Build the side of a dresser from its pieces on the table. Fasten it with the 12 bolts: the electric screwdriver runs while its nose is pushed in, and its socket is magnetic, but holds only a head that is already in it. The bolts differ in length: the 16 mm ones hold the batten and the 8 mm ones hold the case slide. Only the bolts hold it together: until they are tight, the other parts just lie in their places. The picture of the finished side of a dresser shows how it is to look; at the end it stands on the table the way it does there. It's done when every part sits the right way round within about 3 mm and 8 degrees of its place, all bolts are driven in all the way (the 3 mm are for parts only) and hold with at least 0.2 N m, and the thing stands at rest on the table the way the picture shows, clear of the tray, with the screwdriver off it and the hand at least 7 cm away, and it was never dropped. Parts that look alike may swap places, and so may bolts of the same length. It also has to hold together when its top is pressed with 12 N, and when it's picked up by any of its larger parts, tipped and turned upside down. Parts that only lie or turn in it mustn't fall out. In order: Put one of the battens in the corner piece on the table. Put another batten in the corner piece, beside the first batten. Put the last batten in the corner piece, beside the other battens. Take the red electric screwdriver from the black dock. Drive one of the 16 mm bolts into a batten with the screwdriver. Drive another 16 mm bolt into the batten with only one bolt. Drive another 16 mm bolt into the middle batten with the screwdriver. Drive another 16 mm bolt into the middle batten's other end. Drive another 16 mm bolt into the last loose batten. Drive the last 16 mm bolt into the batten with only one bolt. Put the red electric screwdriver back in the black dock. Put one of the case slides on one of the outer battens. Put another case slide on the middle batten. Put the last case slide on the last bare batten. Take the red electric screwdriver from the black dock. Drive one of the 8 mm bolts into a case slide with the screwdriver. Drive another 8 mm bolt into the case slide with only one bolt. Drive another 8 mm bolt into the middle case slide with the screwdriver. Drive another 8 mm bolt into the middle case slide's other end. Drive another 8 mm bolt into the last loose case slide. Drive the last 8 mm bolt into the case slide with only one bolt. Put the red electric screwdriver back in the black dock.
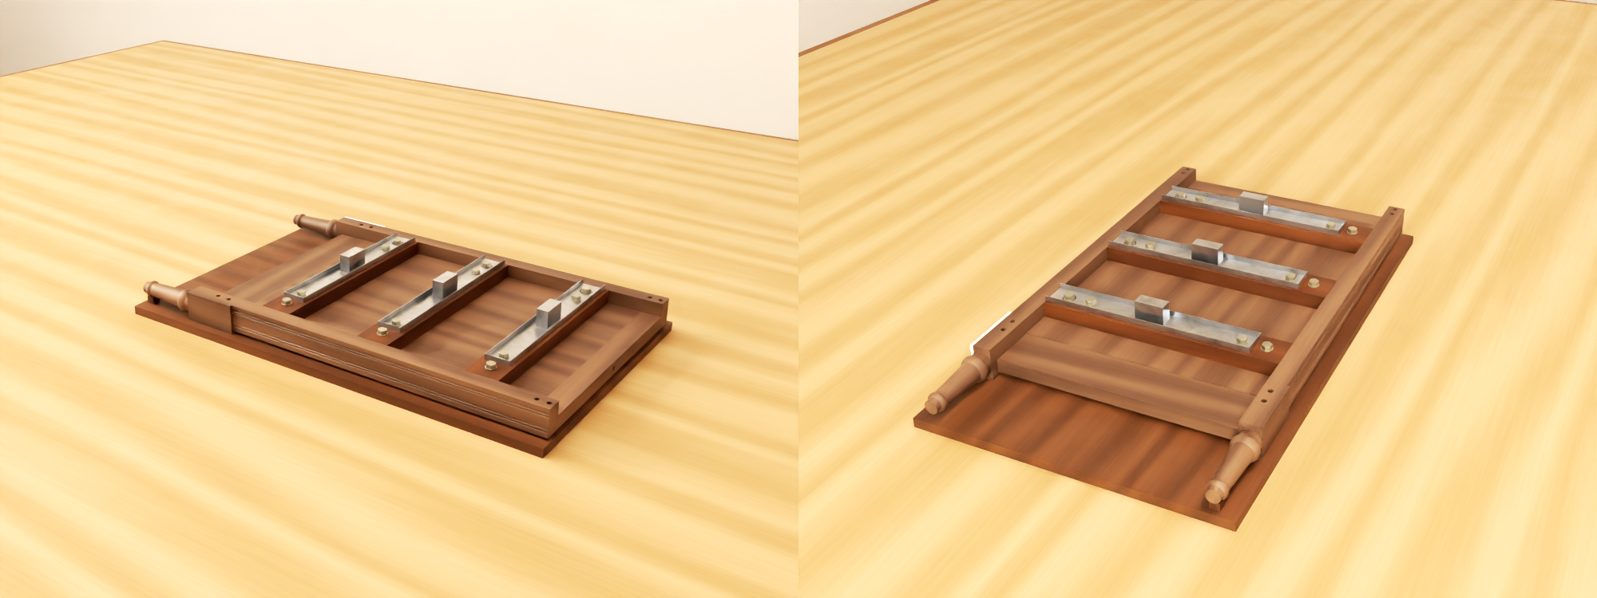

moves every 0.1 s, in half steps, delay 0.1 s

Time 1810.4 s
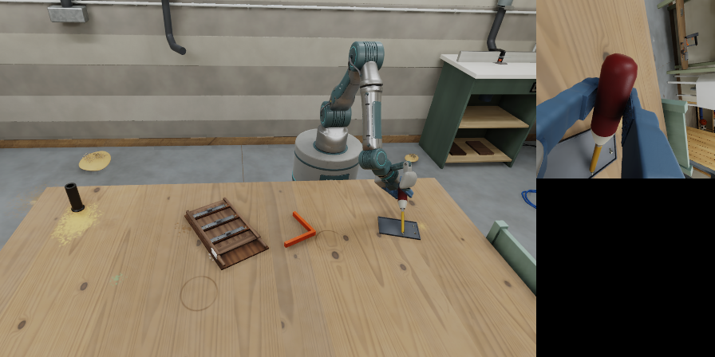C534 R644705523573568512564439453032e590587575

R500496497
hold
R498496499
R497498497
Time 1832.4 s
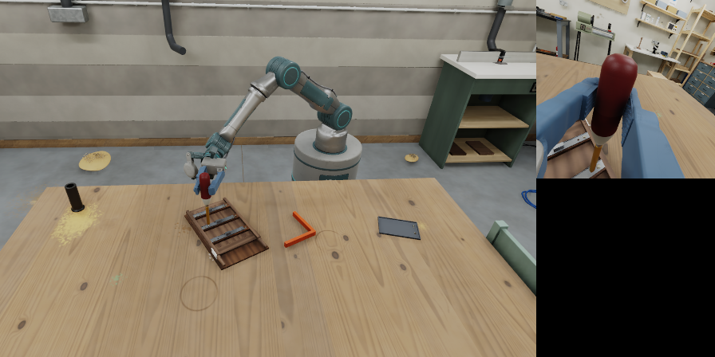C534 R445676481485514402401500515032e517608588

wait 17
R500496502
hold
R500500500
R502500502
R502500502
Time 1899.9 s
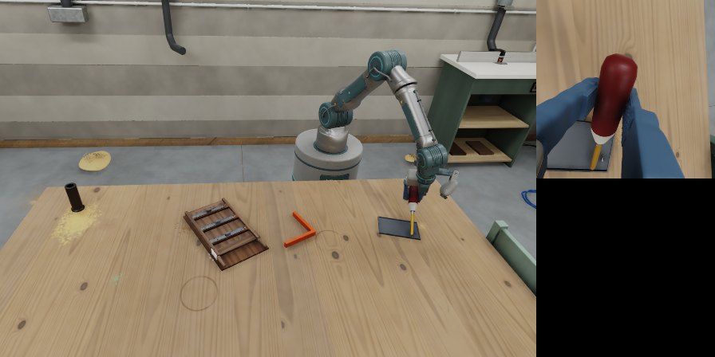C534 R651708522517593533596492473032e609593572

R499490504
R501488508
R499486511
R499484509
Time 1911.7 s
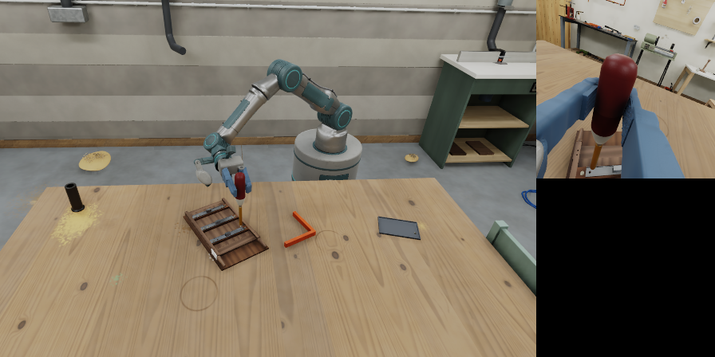C534 R478673475536515408407501464032e518610584

hold
hold
hold
hold
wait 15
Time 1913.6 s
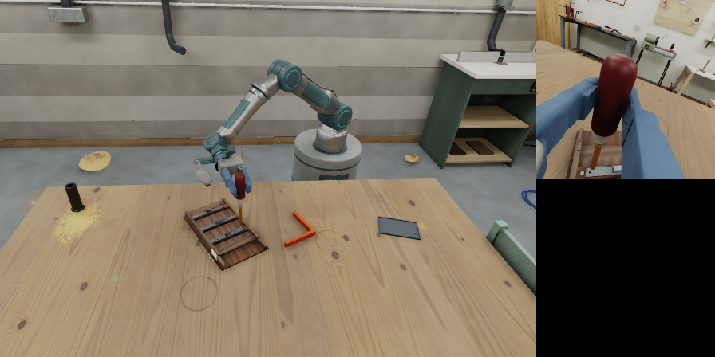C534 R478673475536515408407501464032e518610584

hold
hold
hold
hold
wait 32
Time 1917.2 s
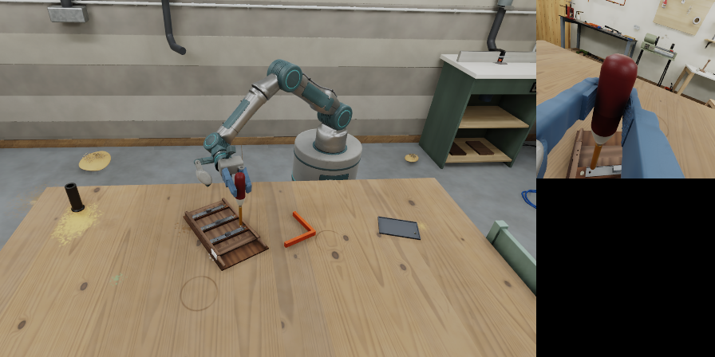C534 R478673475536515408407501464032e518610584

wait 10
R503500503
R507506505
R507510505
R505510504
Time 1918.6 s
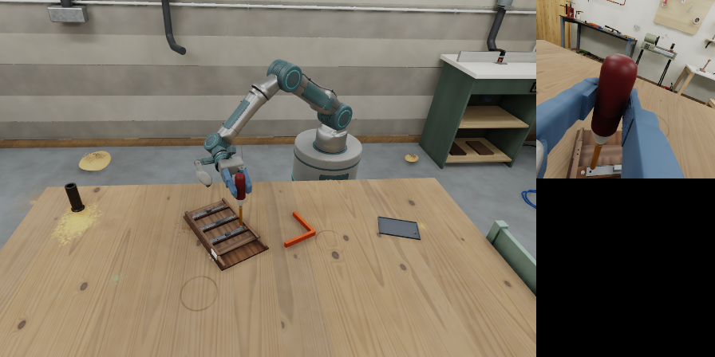C534 R479674476535515408407501464032e518610584

R501506503
R501502503
R501498503
hold
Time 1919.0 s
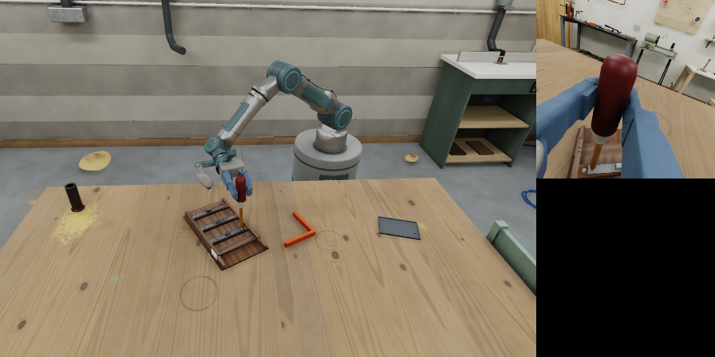C534 R479676476536515408407501464032e517611583

hold
hold
R503496503
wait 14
R501496503
hold
R501498503
hold
R501498503
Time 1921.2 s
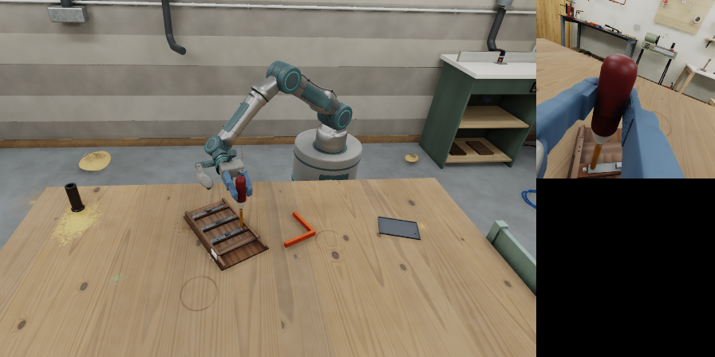C534 R479677476536516408407501464032e517611583

R501498503
R501498503
R501498503
R501498503
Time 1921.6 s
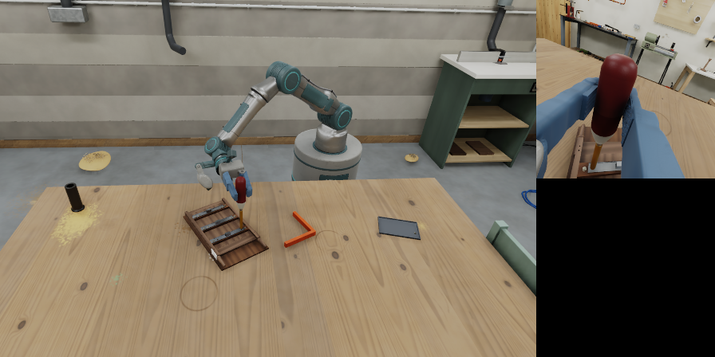C534 R479677476536515408407501464032e517612583

R501500503
hold
R501498503
R501498503
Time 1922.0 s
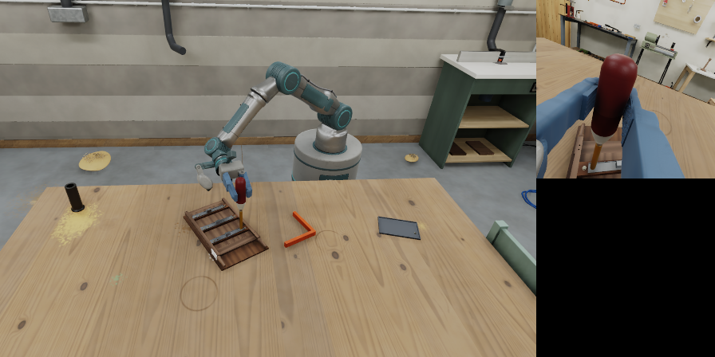C534 R478678476536515408407500464032e517612583

hold
hold
R503498503
hold
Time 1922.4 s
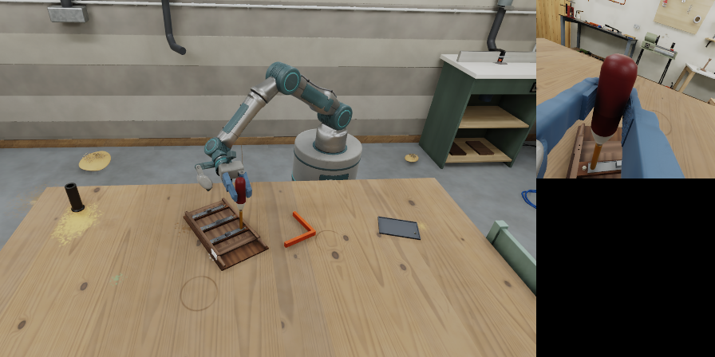C534 R478678476536515408407501464032e516612583

R501496503
hold
hold
hold
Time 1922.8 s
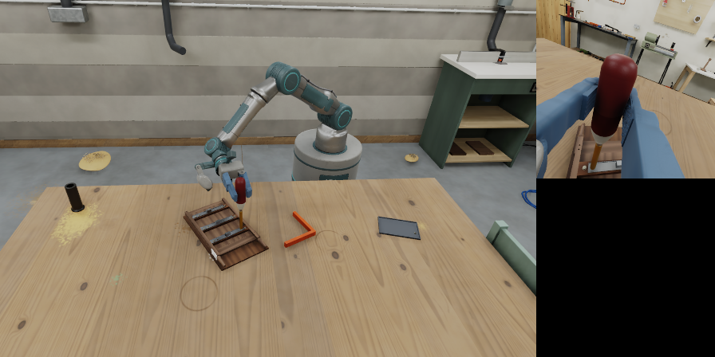C534 R478678476536515408407501464032e516612583

hold
hold
hold
hold
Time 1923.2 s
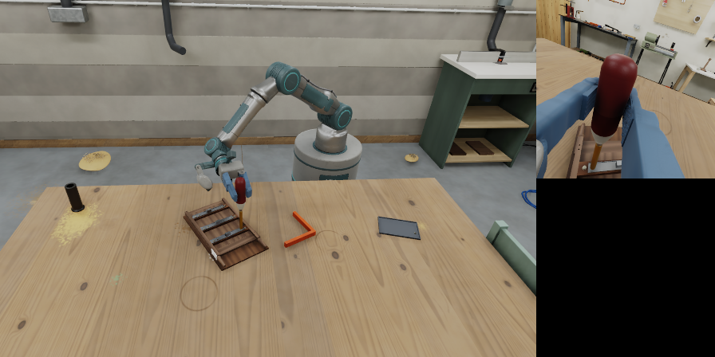C534 R478678476536515408407501464032e516612583

hold
hold
hold
hold
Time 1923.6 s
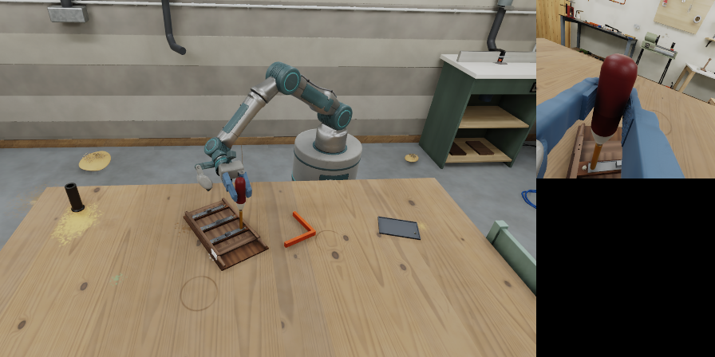C534 R478678476536515408407501464032e516612583

hold
hold
hold
hold
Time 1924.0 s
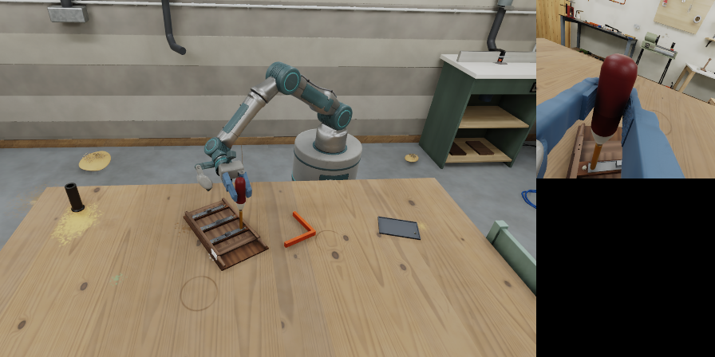C534 R478678476536515408407501464032e516612583

hold
hold
hold
hold
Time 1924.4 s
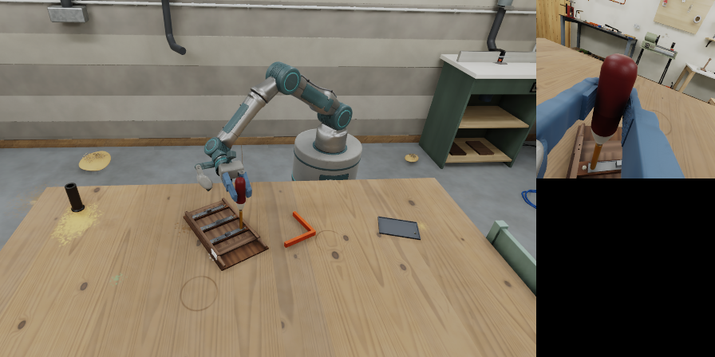C534 R478678476536515408407501464032e516612583

hold
hold
R503494503
R503492503
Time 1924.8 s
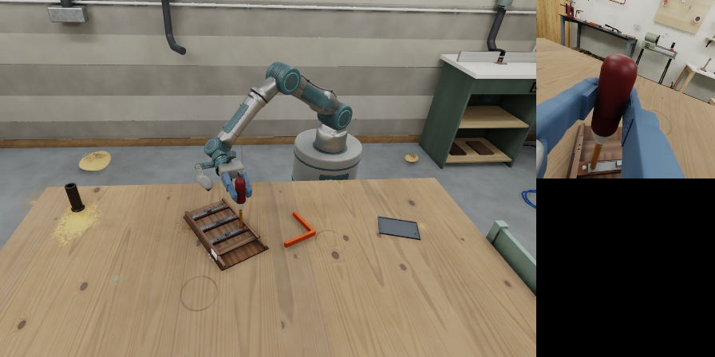C534 R478678476536515408407501464032e516612583

hold
hold
R502496501
R504498501
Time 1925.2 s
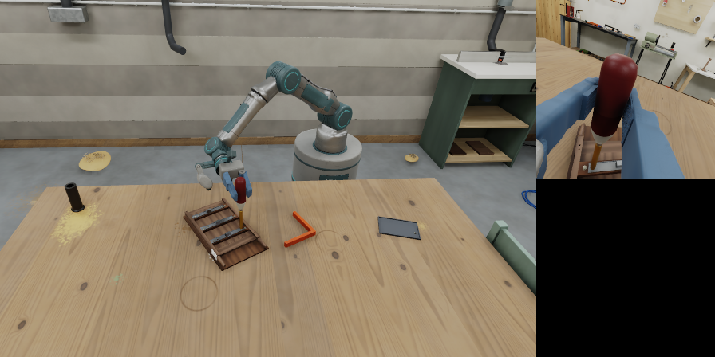C534 R478677476536516408407501464032e517612583

hold
R503498503
R501496503
hold
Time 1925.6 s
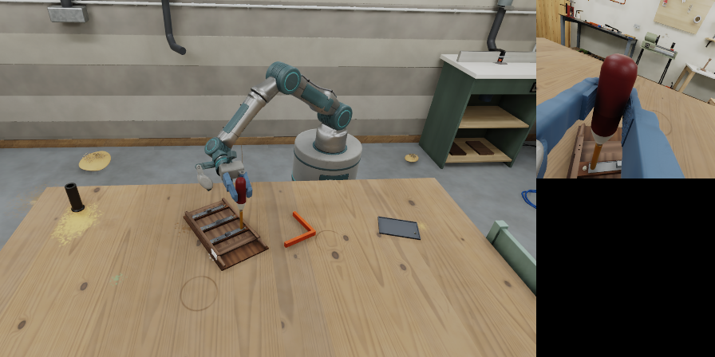C534 R479678476536515408407500464032e517612583

hold
hold
hold
hold
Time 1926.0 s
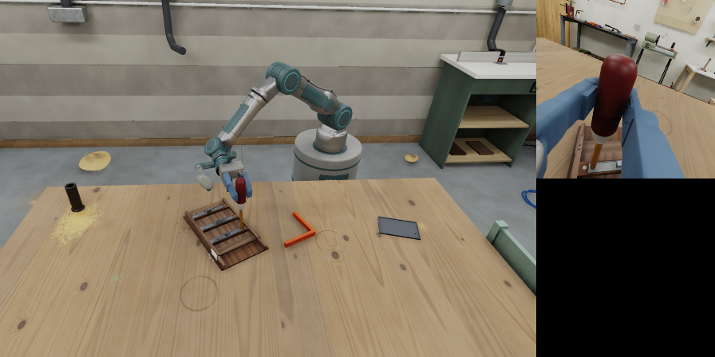C534 R479678476536515408407501464032e517612583

hold
hold
hold
hold
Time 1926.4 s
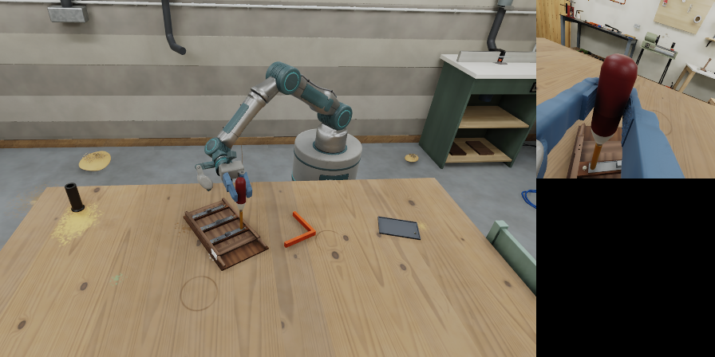C534 R479678476536515408407501464032e517612583

hold
hold
hold
hold
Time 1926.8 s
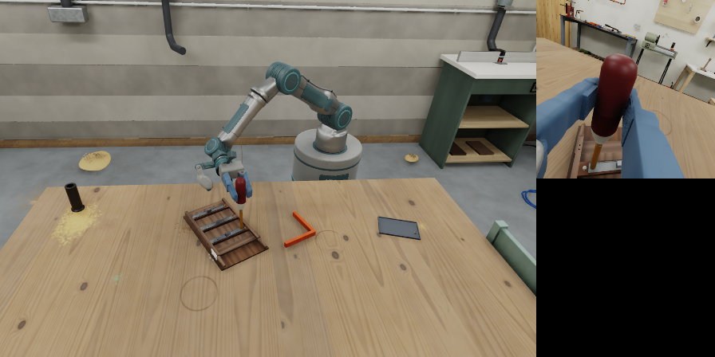C534 R479678476536515408407501464032e517612583

hold
hold
hold
hold
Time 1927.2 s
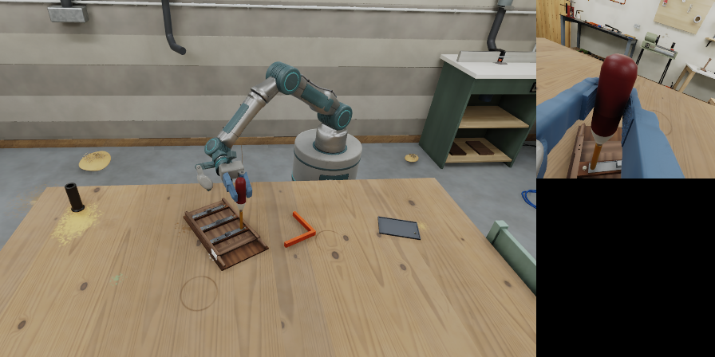C534 R479678476536515408407501464032e517612583

hold
R501500503
R501504503
R501506503
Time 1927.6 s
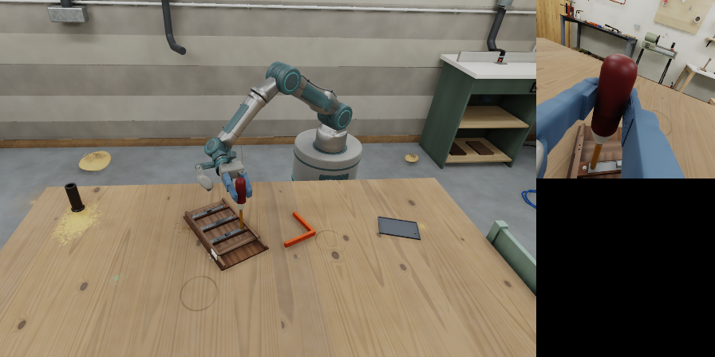C534 R479678476536515408407501464032e516612583

R502508501
hold
hold
hold
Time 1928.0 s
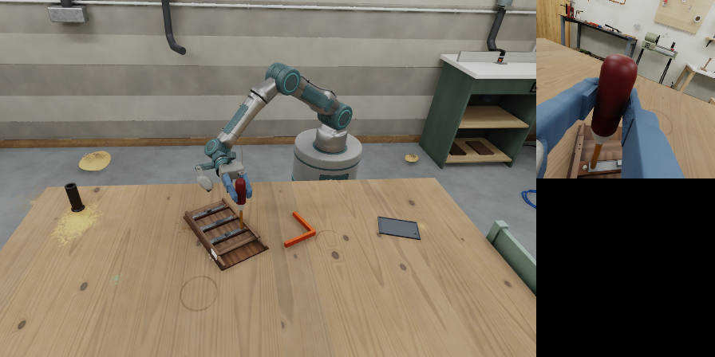C534 R479679476536515408407501464032e516613583

R503504503
hold
hold
hold
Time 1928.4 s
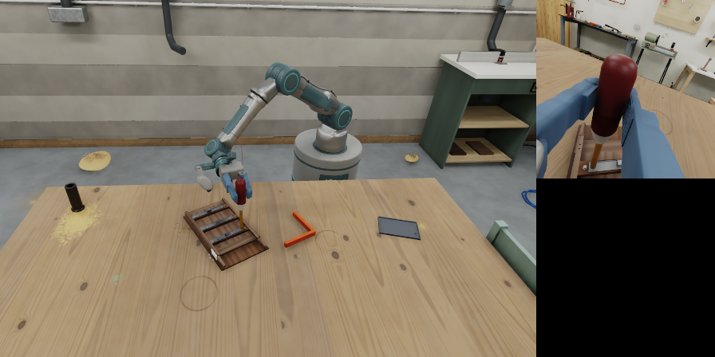C534 R479679476536515408407501464032e516613583

hold
R501506503
hold
hold
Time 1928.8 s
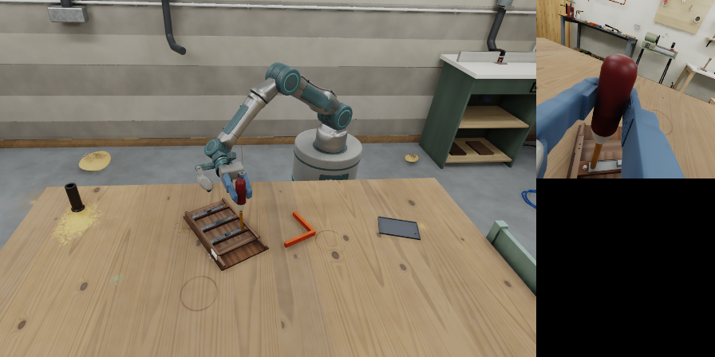C534 R479679476536515408407501464032e516613583

hold
hold
R504504501
hold
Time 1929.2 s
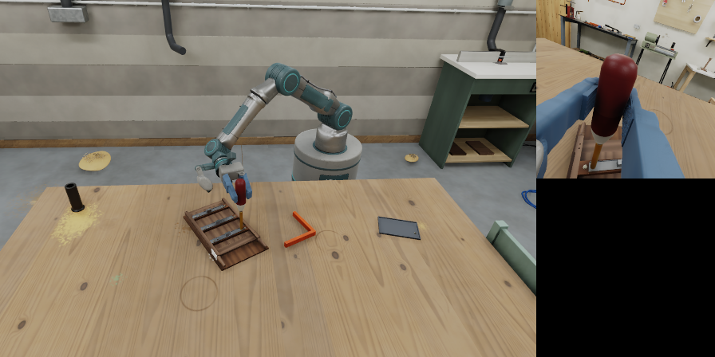C534 R478679476536515408407501464032e516613583

hold
R503504503
hold
hold
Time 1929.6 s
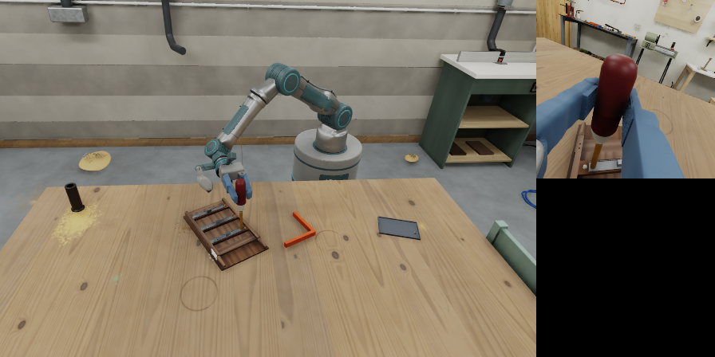C534 R479679476536515408407501464032e516613583

R501504503
hold
R501506503
hold
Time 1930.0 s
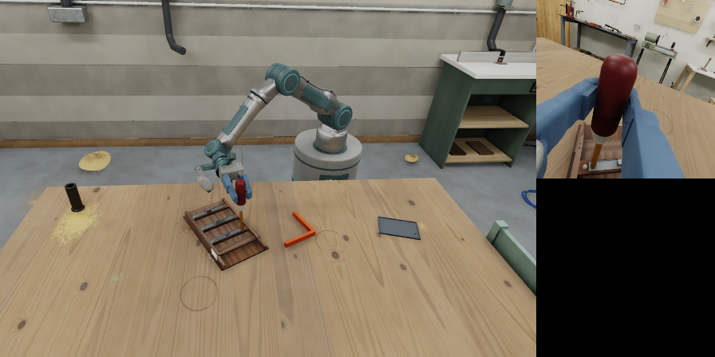C534 R479679476536515408407501464032e516613583

R503504503
R501504503
hold
hold
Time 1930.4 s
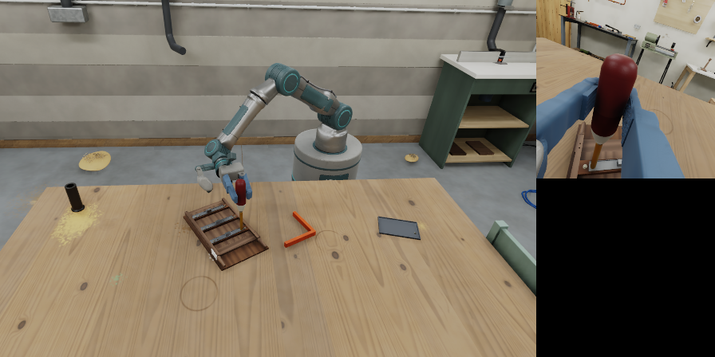C534 R479680476536515408407501464032e516613583

hold
R503506503
hold
hold
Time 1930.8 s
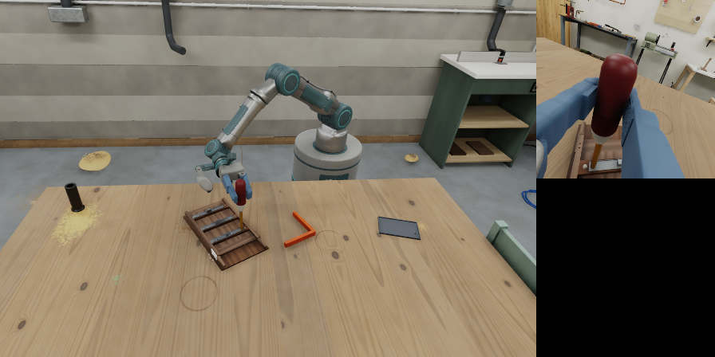C534 R479680476536515408407501464032e516613583

hold
hold
hold
hold
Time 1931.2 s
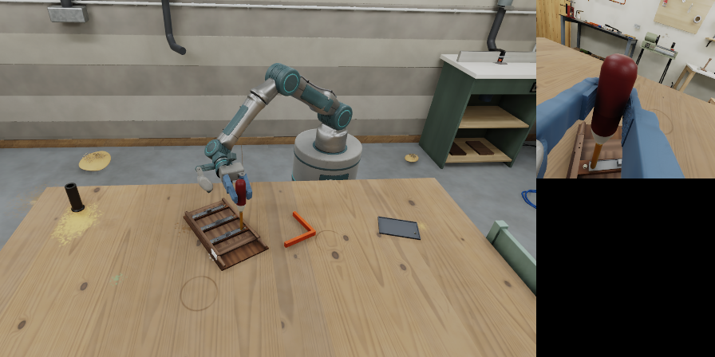C534 R479680476536515408407501464032e516613583

hold
hold
hold
hold
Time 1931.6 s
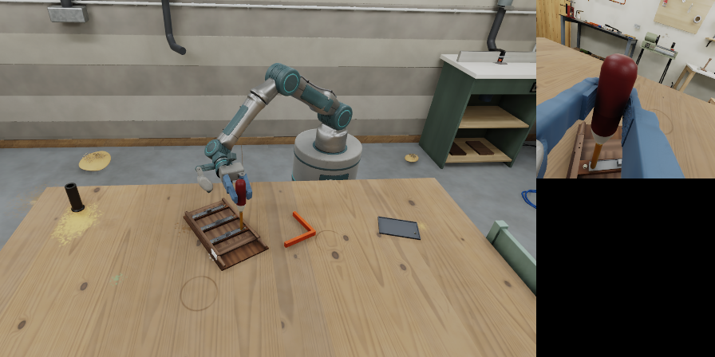C534 R479680476536515408407501464032e516613583

hold
R502504501
R502500501
R504498501
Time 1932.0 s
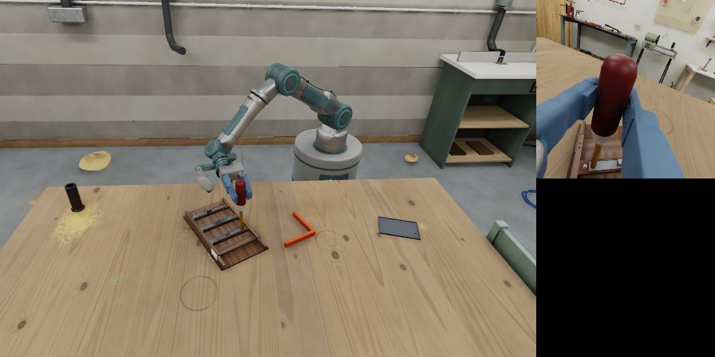C534 R479680476536515408407501464032e516613583

R504498501501500503500
R504498500504500501500
R505498493506500502500
R506500489509500504500
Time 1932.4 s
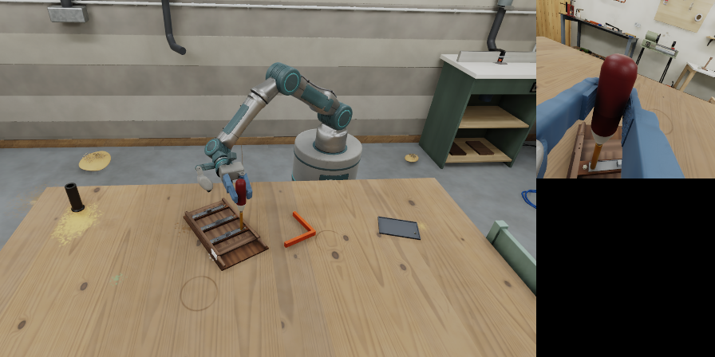C534 R479679475536517408407501464032e516612583

R509502486513500505500
R511504483514500508500
R512504481517500506500
R510504480517502507500
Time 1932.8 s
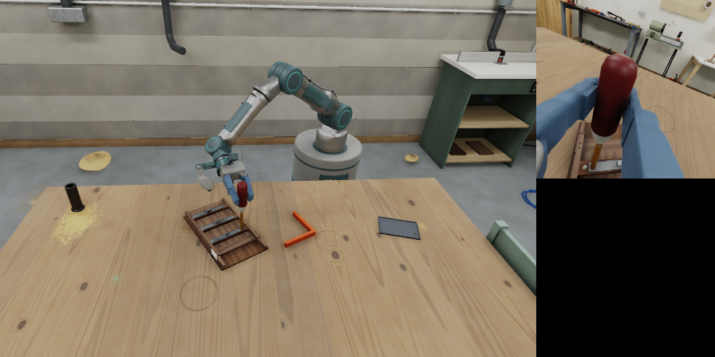C534 R481680471535528411407501464032e520611581

R510504480517502507500
R512504481517500506500
R511504483517500506500
R510502487515500506500
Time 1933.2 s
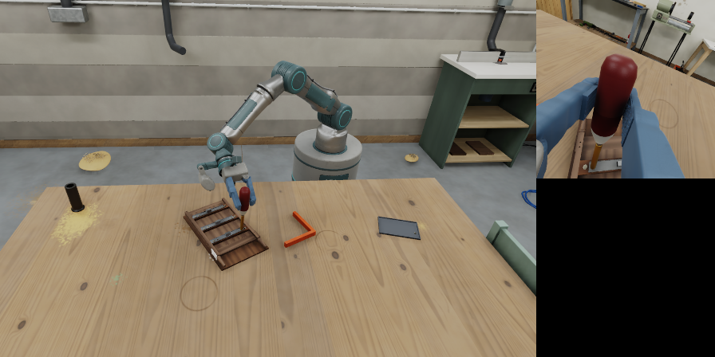C534 R482682466534541415407501464032e523610578

R507502488513502505500
R506500490511502504500
R505496493509500504500
R504492495507500503500
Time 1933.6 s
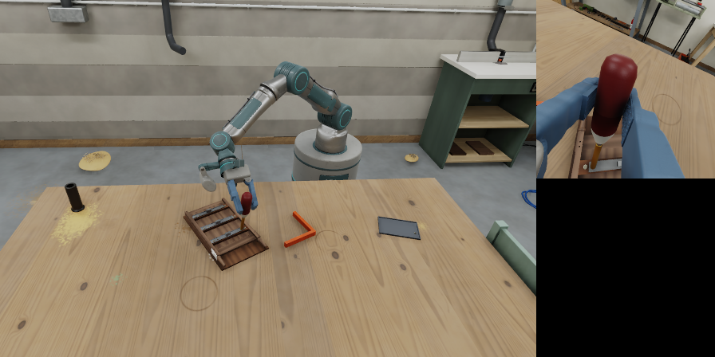C534 R483683464531549418407501465032e524609577

R506484496506500502500
R505476498505500504500
hold
hold
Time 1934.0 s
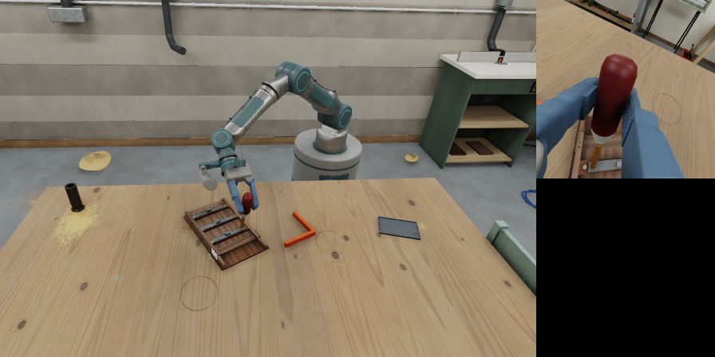C534 R484680462530553421407500464032e526608576

R501498503
hold
hold
hold
hold
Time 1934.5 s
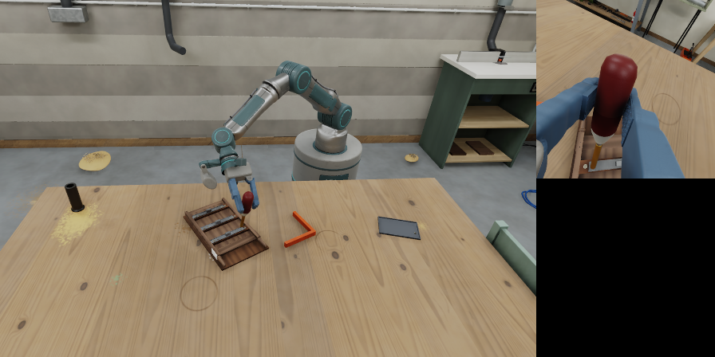C534 R484681462530553421407500464032e526609576

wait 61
R504492501
R504482500503500499500
R509474499503498499500
R521472502500496500500
R539476504498492499500
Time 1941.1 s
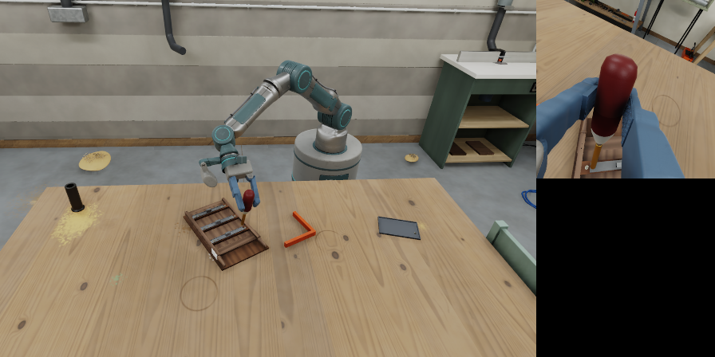C534 R486677462532554422407501463032e527607577

R561476509496486499500
R580478511494480498500
R597478517494478495500
R607482524494476495500
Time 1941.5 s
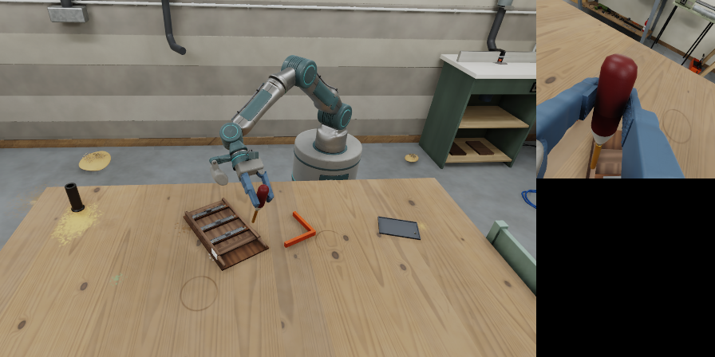C534 R502674463542550424412501452032e532602578

R610482524493476496500
R612486520493476496500
R612486519494476494500
R611486520496476495500
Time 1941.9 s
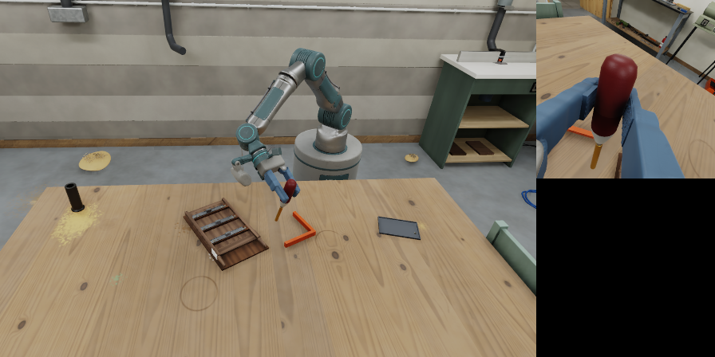C534 R524671467555545430421500438032e540596579

R610488522496478495500
R608490521495478493500
R608490518495478493500
R608490516496478496500
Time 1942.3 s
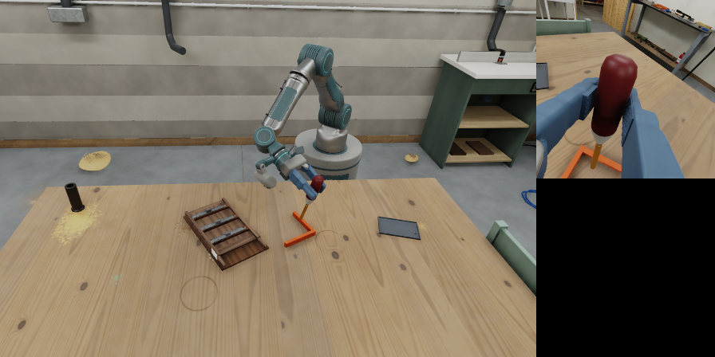C534 R547670471567540438432501427032e547592579

R611492516496478496500
R612492519495478494500
R610492519497478493500
R607490520497478492500
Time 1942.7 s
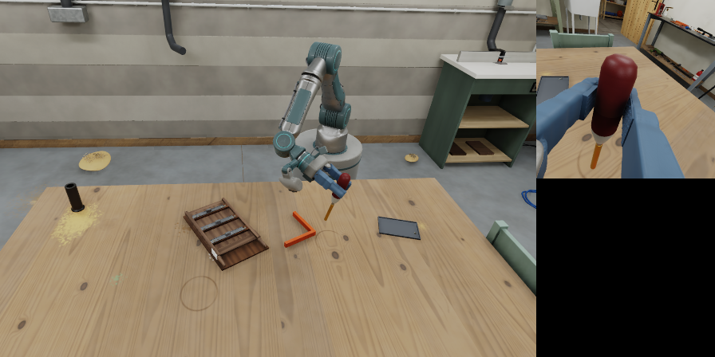C534 R570669474577536447444501417032e555590578

R606492520497478495500
R606496518497478495500
R607498517496478493500
R606500517498478492500
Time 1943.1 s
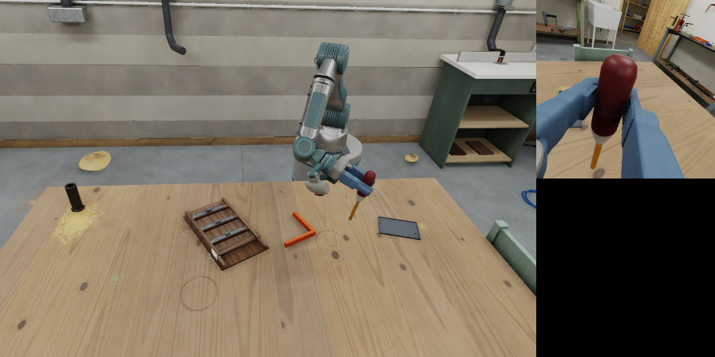C534 R590668477585532458455501411032e560590576

R606502518498478492500
R606504518499478492500
R604504520497478493500
R602504520498478494500
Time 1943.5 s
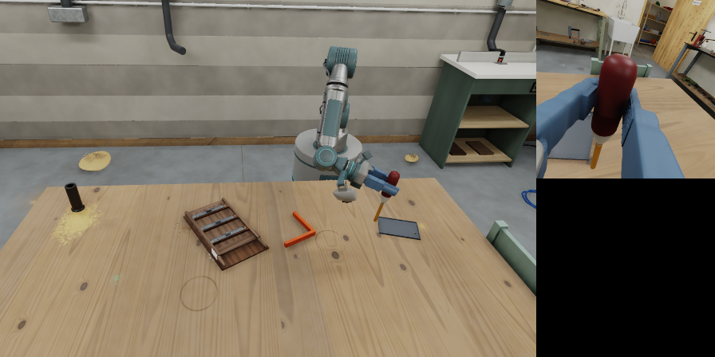C534 R612670480592526472470501405032e567592571

R601508518498476492500
R600512514498476492500
R596516511498476492500
R589518512501476492500
